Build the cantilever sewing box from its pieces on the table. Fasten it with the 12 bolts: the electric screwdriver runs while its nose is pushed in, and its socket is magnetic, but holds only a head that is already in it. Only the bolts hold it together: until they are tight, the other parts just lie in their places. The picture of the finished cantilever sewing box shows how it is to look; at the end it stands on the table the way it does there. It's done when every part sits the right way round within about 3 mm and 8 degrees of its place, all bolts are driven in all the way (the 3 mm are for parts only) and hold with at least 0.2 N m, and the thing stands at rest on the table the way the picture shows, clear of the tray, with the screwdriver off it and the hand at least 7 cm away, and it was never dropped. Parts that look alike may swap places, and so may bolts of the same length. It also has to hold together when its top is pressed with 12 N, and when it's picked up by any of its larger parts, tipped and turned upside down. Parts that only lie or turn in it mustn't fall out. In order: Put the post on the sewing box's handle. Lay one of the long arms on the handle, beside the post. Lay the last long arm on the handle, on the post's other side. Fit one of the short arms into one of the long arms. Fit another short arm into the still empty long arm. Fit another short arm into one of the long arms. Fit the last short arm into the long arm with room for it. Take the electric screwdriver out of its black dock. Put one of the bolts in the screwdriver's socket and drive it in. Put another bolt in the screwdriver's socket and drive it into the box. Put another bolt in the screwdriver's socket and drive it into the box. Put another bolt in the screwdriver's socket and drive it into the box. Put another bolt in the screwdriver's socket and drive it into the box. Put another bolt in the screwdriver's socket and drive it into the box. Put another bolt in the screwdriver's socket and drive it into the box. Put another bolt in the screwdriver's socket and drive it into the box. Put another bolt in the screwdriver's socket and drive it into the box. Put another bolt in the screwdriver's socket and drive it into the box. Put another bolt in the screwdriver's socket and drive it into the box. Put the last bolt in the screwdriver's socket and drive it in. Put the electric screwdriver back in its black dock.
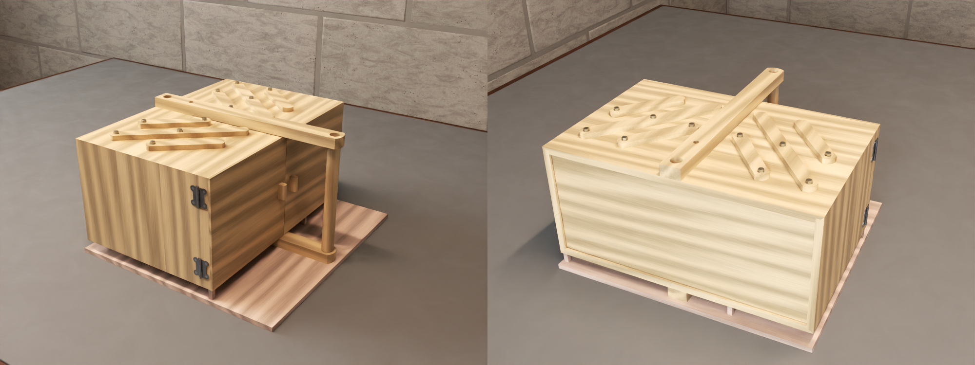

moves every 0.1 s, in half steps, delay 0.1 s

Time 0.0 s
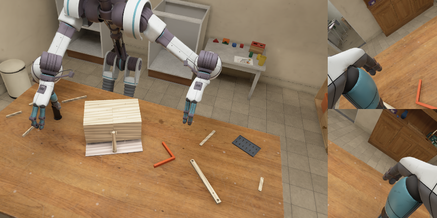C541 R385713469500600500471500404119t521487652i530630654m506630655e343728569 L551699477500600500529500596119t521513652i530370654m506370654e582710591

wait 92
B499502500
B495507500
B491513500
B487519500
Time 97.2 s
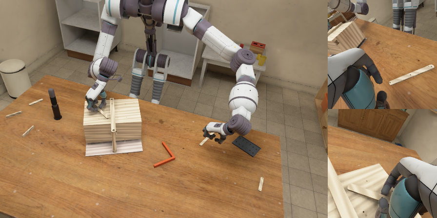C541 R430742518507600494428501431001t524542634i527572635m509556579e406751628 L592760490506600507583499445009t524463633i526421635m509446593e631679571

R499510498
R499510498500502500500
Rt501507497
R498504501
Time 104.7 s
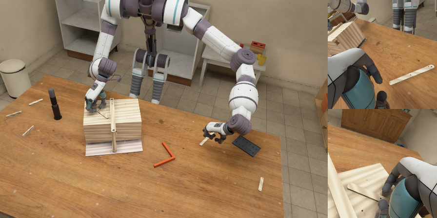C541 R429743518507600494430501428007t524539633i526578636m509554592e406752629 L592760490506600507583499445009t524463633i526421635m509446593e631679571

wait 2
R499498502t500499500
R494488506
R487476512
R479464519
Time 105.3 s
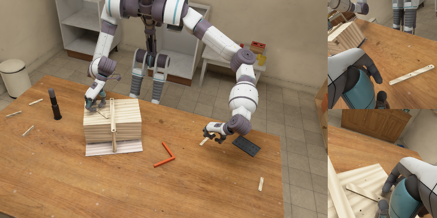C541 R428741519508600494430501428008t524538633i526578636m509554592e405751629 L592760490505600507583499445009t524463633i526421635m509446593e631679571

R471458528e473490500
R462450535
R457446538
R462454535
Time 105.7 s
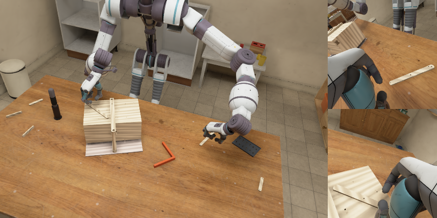C541 R422732525507599493430500428008t524538633i526578636m509554592e400750629 L592760490505600507583499445009t524463633i526421635m509446593e631679571

R470462526e540514500
R477472522e597530497
R487482519e603530496
R493492512e566516497
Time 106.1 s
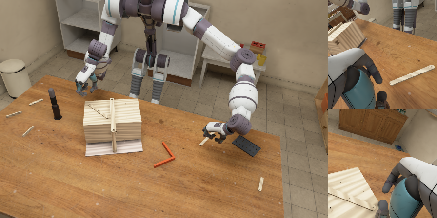C541 R416724531508599493431501428008t524538633i526578636m509554592e407752630 L592760490506600507583499445009t524463633i526421635m509446593e631679571

hold
hold
hold
hold
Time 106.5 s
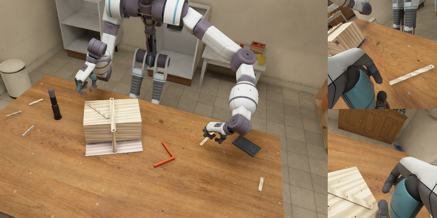C541 R415723532508599494430501428008t524538633i526578636m509554592e415754629 L592760490506600507583499445009t524463633i526421635m509446593e631679571

hold
hold
hold
hold
hold
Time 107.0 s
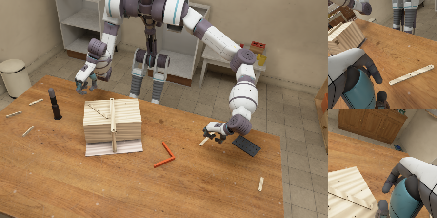C541 R415723532507600494430501428008t524538633i526578636m509554592e415754629 L592760490506600507583499445009t524463633i526421635m509446593e631679571

hold
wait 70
L499502502
L496506507500502500500
L491514519501504502500
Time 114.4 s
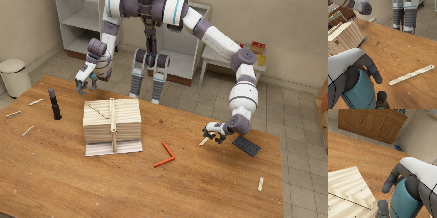C541 R415723532507600494430501428008t524538633i526578636m509554592e415754629 L592760490506600507583499445009t524463633i526421635m509446593e631679571

L488528535501508502500
L489540552499508504500
L494550569
L503552577501500502500
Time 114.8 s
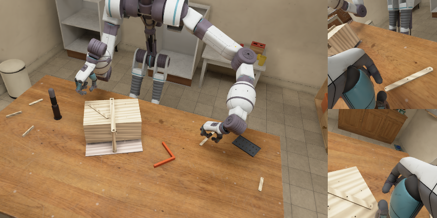C541 R415724531508600494430501428008t524538633i526578636m509554592e415754629 L590766498504600507580501441009t524463633i526421635m509446593e633679574

L512546572500496500500
L518536559502494499500
L519524542501492498500
L515516527
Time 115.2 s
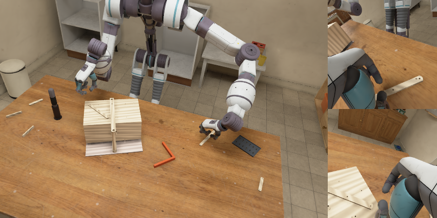C541 R415723532508600494430501428008t524538633i526578636m509554592e415754629 L592775512505600507582500443009t524463633i526421635m509446593e640676583

hold
L503502503
hold
L500500500500498500500
hold
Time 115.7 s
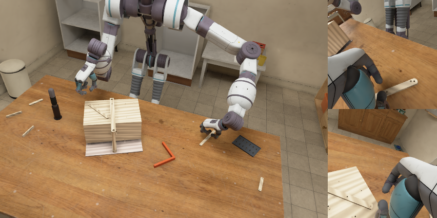C541 R415723532507600494430501428008t524538633i526578636m509554592e415754629 L594776514505600508583500444009t524463633i526421636m509446593e642674585

hold
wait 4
L501500502
L502506506501500502500
L505512511503500503500
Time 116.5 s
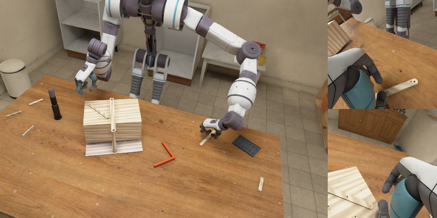C541 R415723532507600494430501428008t524538633i526578636m509554592e415754629 L594776515505600507583500445009t524463633i526421636m509446593e642674585

L506518513504500505500
L504522513504500505500e499502498
L504524513503500503500
L505524511503500503500
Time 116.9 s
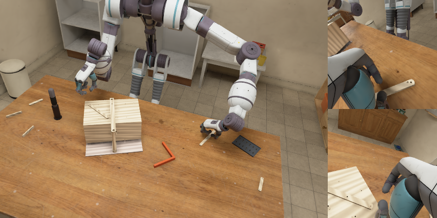C541 R415723532507600494430501428008t524538633i526578636m509554592e415754629 L595780517502600510583503445009t524463633i526421635m509446593e642675586

L502518506
L501516502
L502510499
L500506500
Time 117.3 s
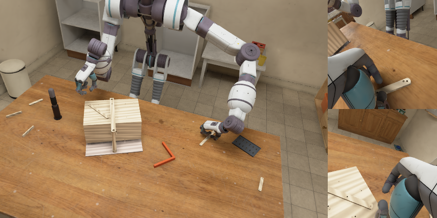C541 R415723532507600494430501428008t524538633i526578636m509554592e415754629 L595784519501599511583506445009t524463633i526421636m509446593e641677585

hold
hold
L500500500
hold
hold
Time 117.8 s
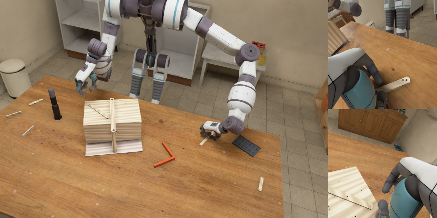C541 R415723532507600494430501428008t524538633i526578636m509554592e415754629 L595785519501599511583505445009t524463633i526421635m509446593e641677585

Lt500496500i500503500
L500502500t500495500i500505500
Li500505500
Lt500497500i501505500
hold
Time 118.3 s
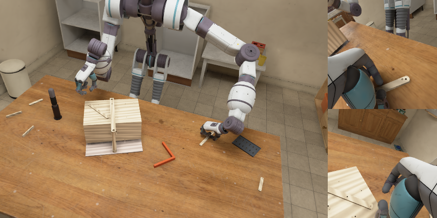C541 R415723532507600494430501428008t524538633i526578636m509554592e415754629 L595785519501599511583505445002t524458633i527426636m509446593e641677585

Lt500498500
Lt500501500i500501499
Lt500498499i500504498m500500498
Lt501496498i501506497m500501496
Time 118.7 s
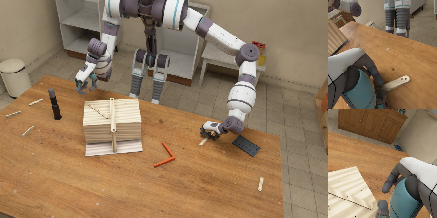C541 R415723532507600494430501428008t524538633i526578636m509554592e415754629 L595785519501599511583505445001t524458633i527427636m509446593e641677585

Lt501494497i501507497
Lt501493497m500500496
L502496499i501507497m500500496
L502490499m500500496
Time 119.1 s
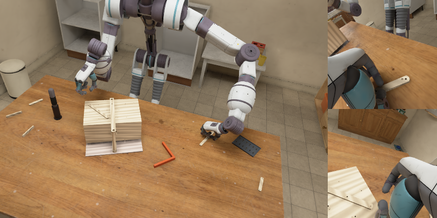C541 R415723532507600494430501428008t524538633i526578636m509554592e415754629 L595785519501599511583505445001t524458633i527428636m509446588e641677585

L500482500m500500496
L499474502m500500496
L500464500m500500496
L500462500t501494497m500500496
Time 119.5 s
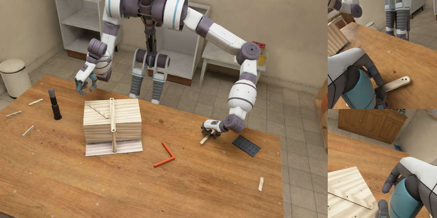C541 R415723532507600494430501428008t524538633i526578636m509554592e415754629 L595781519501599511583505445001t524458633i527428636m509446583e642675586

L498468501m500499497
L500480500
Li501506497m500498499
hold
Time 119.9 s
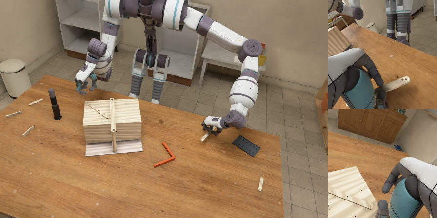C541 R415723532507600494430501428008t524538633i526578636m509554592e415754629 L595775519501599511583505445001t524458633i527428636m509445579e643672587

hold
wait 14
L498498501
L490494501500494500500
L478486503498486499500
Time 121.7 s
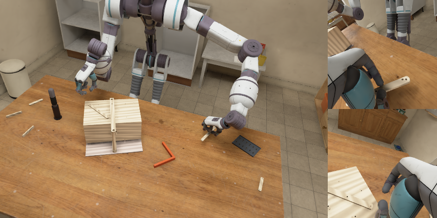C541 R415723532507600494430501428008t524538633i526578636m509554592e415754629 L595775519501599511583505445002t524458633i527428636m509444579e643672587

R500498500497498497500e497500509 L459476504498474499500
R502498501491494492500e489502520 L443466505498464499500
R505496503483490484500e471506540 L425458508498452499500
R509498501476486476500e453508558 L411452510498444499500
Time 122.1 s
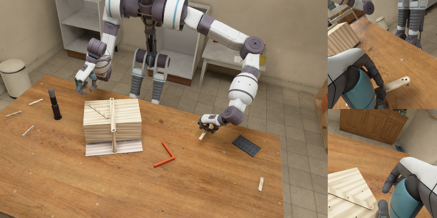C541 R416723531510599491432500427008t524538633i526578636m509554592e414754630 L587770519501600510591503460002t524458633i527428636m509444579e646666589

R511494501467482466500e441508579 L405446512496440499500
R515496502463480461500e468516593 L405448512496438499500
R515496502462478459500 L412454512496440499500
R516494499463480461500e500516596 L417454509496444499500
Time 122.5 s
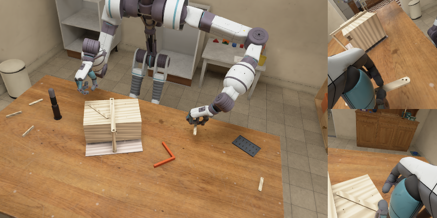C541 R419722531531592475441498419008t524538633i526578636m509554592e405756645 L569761521500600508600500500002t524458633i527428636m509444579e650655594

R514496498466482464500e486508592 L425460508496450499500
R511498496470484470500 L429464507494456502500
R510498497472486471500 L435468507496462501500
R511498496473486473500 L440470508496462499500
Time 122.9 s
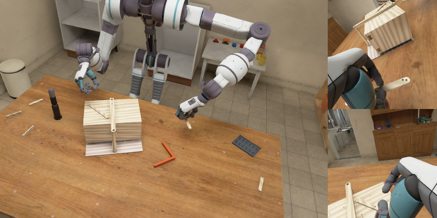C541 R423720530556574462451492413008t524538633i526578636m509554592e404758661 L553752522499600505594499535002t524458633i527428636m509444579e651649597

R511500496473486473500 L442472507496462499500
R511500496475486472500 L441470506496462499500
R511500496472486471500 L435468505498462501500
R515500493467482466500 L422458505499458502500
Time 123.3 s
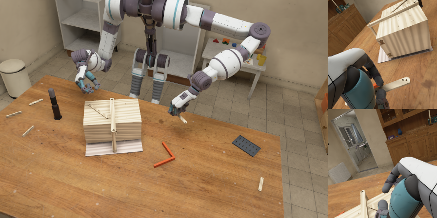C541 R426719529572555457458484411008t524538633i526578636m509554592e408760670 L541746524499600503581499559002t524458633i527428636m509444579e651650596

R516502491463480461500e519504528 L413450504500456508500
R518500490462478457500 L411446502504464520500
R520500490462478457500 L413448504509476531500
R520500490465482462500e529506487 L416452505513490544500
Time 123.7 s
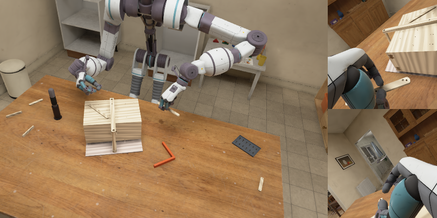C541 R430717528588524459465472410008t524538633i526578636m509554592e411761675 L523736525492600503561502579002t524458633i527428636m509444579e647661591

R517500493470486470500e518504484 L416454505516500554500
R511500495478488477500e510502484 L416454505516506558500
R507502496487492485500e510502486 L416454505516508560500
R505500496493496492500 L415456501516508560500e482534482
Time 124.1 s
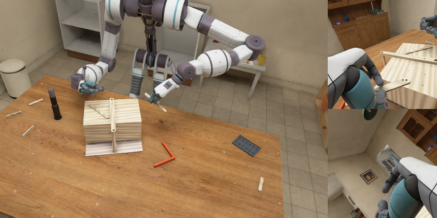C541 R434716527594497467468461414008t524538633i526578636m509554592e415762673 L505726526459590513556513582002t524458633i527428636m509444579e645666588

L418460498518506559500
L422462499515504556500e471564482
L428468503514504552500e465596496
L432470504513504548500e455628512
